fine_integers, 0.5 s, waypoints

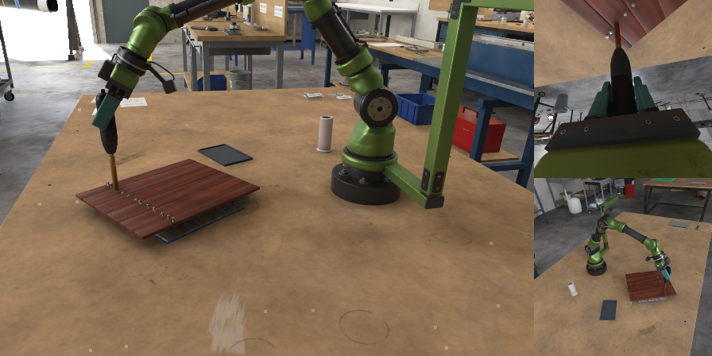R 596 -38 198, 53 0 -85, 0 100 0, 38. Camera 472 911 459, -22 -89 -40, -97 23 2
59635,-3794,19766,-10,25806,64,3804

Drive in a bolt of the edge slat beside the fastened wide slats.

60093,-4399,21786,-13,25833,56,30
